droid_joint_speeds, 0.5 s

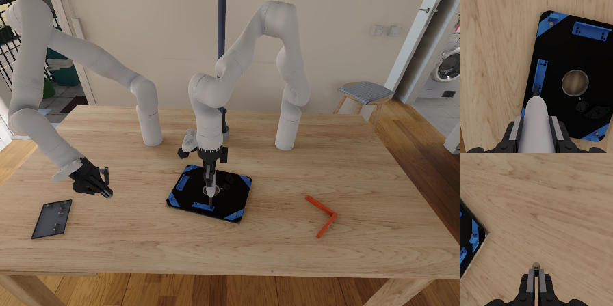R joints -49 44 -36 102 -6 48 46, 488 -378 103, 5 49 -87, 38 -81 -44, 3. L joints 39 38 2 74 -2 68 56, 490 -15 189, -1 0 -100, -100 6 1, 30. Camera 1072 28 783, -77 2 -64, 0 100 4

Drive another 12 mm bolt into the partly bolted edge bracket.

[-0.15, 0.16, -0.32, 0.09, 0.06, -0.10, 0.55, 1.00, 0.00, 0.01, 0.00, 0.00, 0.00, -0.01, 0.00, 1.00]
